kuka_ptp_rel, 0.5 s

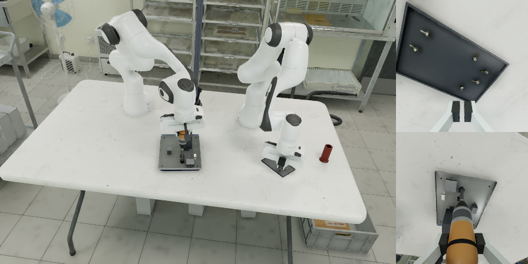R joints -2 27 44 108 -17 63 -149, 520 12 208, -15 -6 -99, 34 -94 1, 35. L joints -31 21 10 145 -15 15 -24, 485 497 42, -1 0 -100, 30 95 0, 6. Camera 1648 196 1075, -80 -8 -60, -13 99 4

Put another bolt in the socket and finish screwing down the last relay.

R: PTP_REL {A1 0.33, A2 0.75, A3 -0.40, A4 0.38, A5 -0.61, A6 -0.97, A7 0.39}
R: GRIP(0.1)
L: GRIP(7.9)
